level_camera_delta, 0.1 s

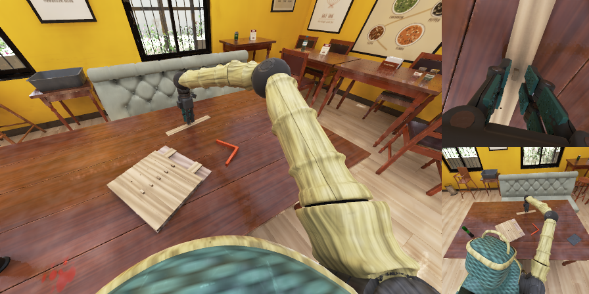R -199 507 784, 1 100 0, 63 0 -78, 24. Base. Camera 550, 0 69 72, 100 0 0

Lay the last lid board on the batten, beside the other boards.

R500504499 B500500500
